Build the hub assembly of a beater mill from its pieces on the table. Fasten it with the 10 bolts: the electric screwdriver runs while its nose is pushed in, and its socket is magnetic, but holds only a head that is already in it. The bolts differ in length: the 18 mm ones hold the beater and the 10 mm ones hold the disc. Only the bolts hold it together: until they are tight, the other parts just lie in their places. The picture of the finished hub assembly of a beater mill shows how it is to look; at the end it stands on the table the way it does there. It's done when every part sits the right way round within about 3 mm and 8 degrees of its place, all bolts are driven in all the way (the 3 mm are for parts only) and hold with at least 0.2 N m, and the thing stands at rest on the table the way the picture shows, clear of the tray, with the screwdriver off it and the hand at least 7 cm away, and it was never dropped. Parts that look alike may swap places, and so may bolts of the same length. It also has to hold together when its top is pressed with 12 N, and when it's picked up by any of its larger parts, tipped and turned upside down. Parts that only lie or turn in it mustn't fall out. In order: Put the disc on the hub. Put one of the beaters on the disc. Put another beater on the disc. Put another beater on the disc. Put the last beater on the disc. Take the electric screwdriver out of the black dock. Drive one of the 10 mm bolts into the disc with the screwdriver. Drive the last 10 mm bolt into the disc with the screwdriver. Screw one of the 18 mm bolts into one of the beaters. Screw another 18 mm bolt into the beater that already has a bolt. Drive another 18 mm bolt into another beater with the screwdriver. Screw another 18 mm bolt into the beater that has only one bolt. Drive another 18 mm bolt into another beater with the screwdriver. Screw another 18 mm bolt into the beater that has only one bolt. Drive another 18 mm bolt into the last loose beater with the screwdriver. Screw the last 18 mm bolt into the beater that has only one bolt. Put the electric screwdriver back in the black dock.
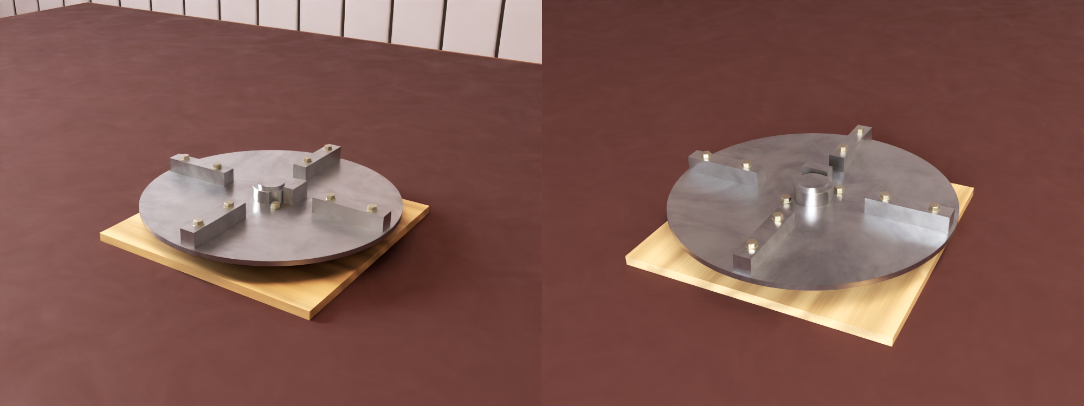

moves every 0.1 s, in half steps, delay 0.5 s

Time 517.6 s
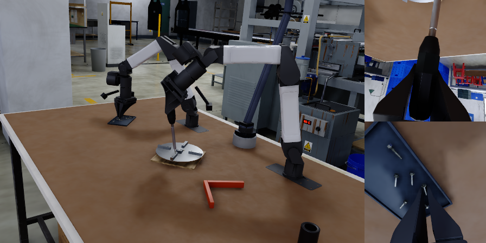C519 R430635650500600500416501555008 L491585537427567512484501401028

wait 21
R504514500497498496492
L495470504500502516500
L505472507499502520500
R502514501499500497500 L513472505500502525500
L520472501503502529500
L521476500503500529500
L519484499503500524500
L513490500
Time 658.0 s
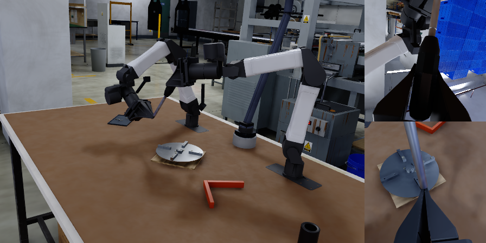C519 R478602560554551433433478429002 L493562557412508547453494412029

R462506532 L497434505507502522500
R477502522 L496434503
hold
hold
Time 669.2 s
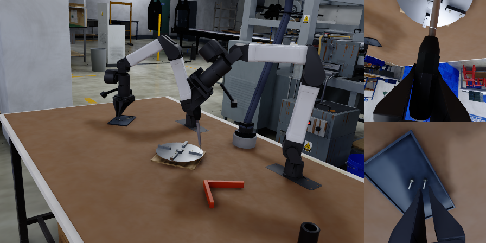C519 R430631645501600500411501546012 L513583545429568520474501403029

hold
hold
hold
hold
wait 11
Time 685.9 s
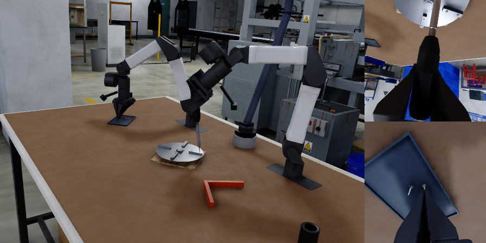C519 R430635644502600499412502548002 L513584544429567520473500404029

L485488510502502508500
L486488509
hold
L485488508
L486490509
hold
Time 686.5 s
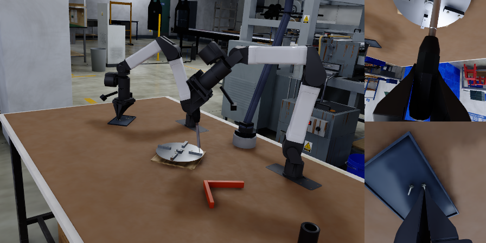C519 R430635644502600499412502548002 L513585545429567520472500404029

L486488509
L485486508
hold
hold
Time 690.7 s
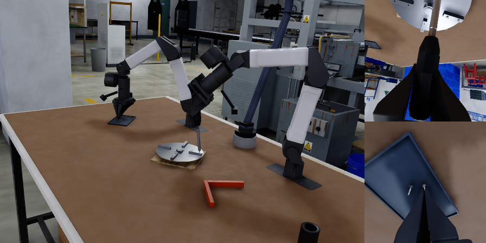C519 R430635644502600499412502548002 L515587544426564520473499404029

L502494501504500509500
L507510499502500501500
L514530499498500490500
L525554495494500481500
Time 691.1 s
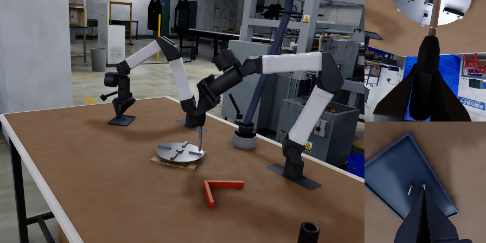C519 R430635644502600499412502548002 L519586543420556521474500403029

L537576490493500471500
L546590486490500463500
L553600485488500459500
L559604484487500457500
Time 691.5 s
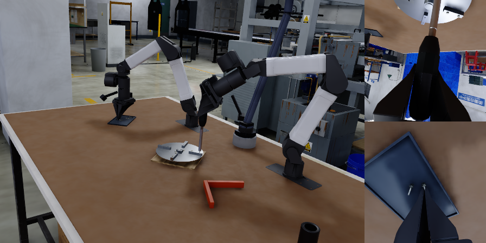C519 R430635644502600499412502548002 L520586543419554522474500404029

L558606481
L560606482
hold
L560604482488500455500
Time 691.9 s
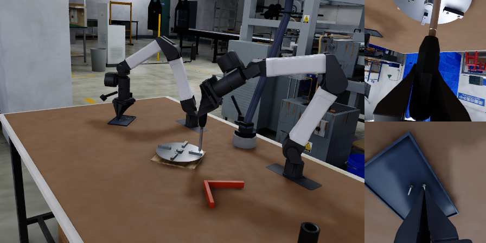C519 R430635644502600499412502548002 L521587543419554522474500404029

hold
L560604482
hold
L546572486490500468500
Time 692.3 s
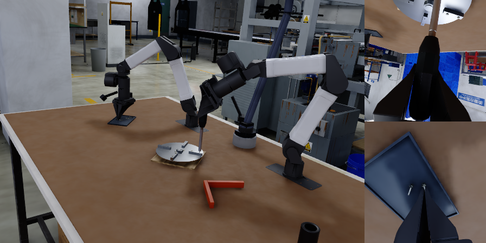C519 R430635644502600499412502548002 L521588543419554522474500403029

L518516492495500488500
L505488496499500497500
L503490499499502497500
hold
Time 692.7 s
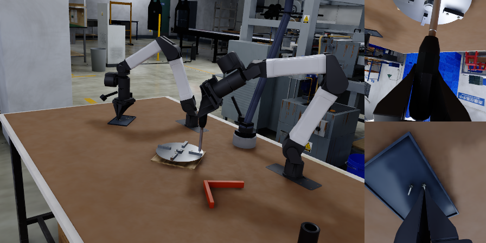C519 R430635644502600499412502548002 L521588543419554522474501403028

hold
hold
hold
hold
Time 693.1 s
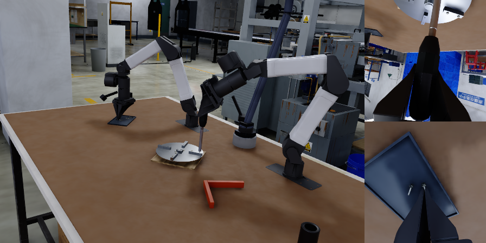C519 R430635644502600499412502548002 L521587542418553522474500403028

hold
hold
hold
hold
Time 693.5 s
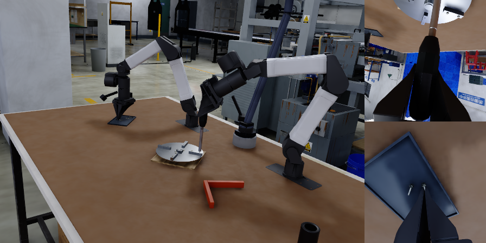C519 R430635644502600499412502548002 L521587542418553522474500403028

hold
hold
hold
hold
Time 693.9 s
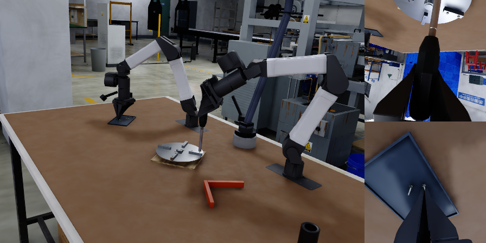C519 R430635644502600499412502548002 L521587542418553522474500403028

hold
hold
hold
hold
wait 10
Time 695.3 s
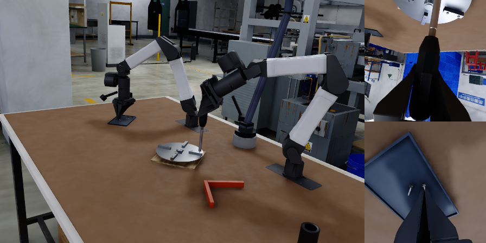C519 R430635644502600499412502548002 L521587542418553522474500403028

hold
hold
R498508495498500499500 L513506498499502493500
R495484493499500502500 L529544497493504478500
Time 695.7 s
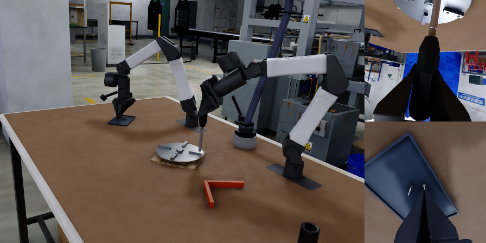C519 R430635644502600499412502548002 L521587542418553522474500403028

R493456487495496504500 L547578493488504467500
R495430470492488502500 L560604485487504457500
R499420447485478503500 L570624476483502450500
R509436414476464498500 L574632476483502448500
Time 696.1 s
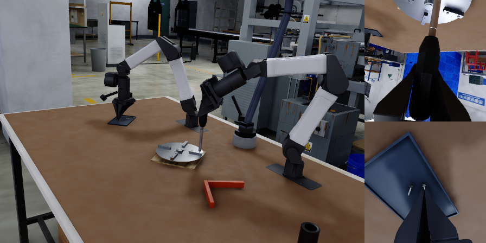C519 R430635644502600499412502548002 L521587542418553522474500403028

R521462393469456495500 L576630472
R531480383463450494500 L576628472
R538492382461448493500
R545498381459446492500 L573628473482500445500
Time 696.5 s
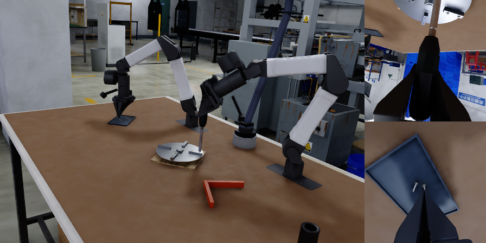C519 R431628640503600495410505543002 L521588543419554523473500404028

R551496382459446492500
R554490382456448493500
R555484384455450492500
R560478387452450492500
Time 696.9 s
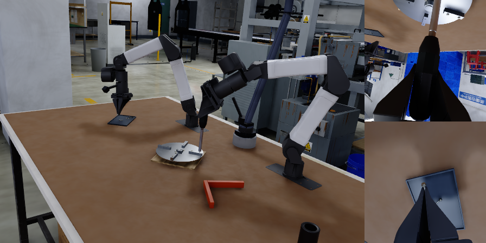C519 R435623621510597477402514515002 L522588543419553523473500404028

R564474389450450492500
R569472392449452493500
R573472394447454492500
R574470399445456493500
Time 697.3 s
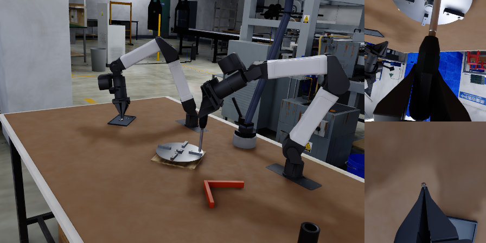C519 R444622602523588459403516480002 L521589543419553523473500404028

R578468405443458492500
R579466411441460491500
R580460418443464492500
R572452432451474494500
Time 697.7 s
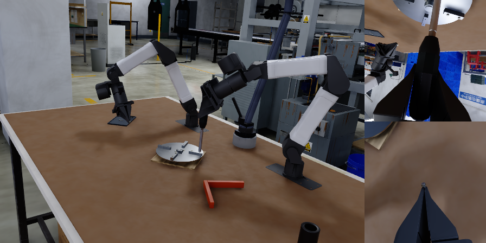C519 R455617583540573444414509450002 L521589543419553523473500404028

R560448448466484496500 L573624473
R543454466480492494500
R529462484
R517470493496498498500
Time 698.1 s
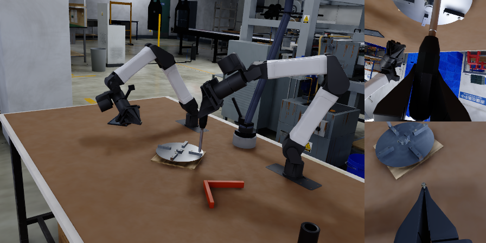C519 R469611568557550435429491431002 L521589543419553523473500404028

hold
hold
hold
hold
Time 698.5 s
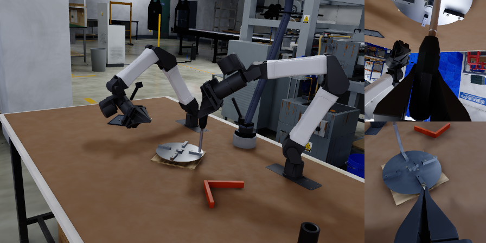C519 R476605561563539433433482428002 L521589543419554523473500404028

hold
hold
hold
hold
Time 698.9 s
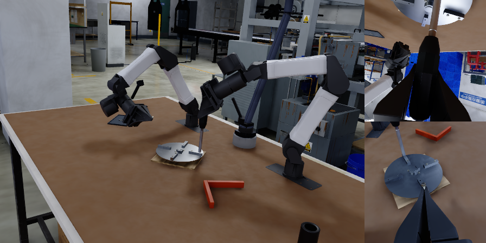C519 R477604561563539433434483427002 L521589543419554523472500404028

hold
hold
hold
hold
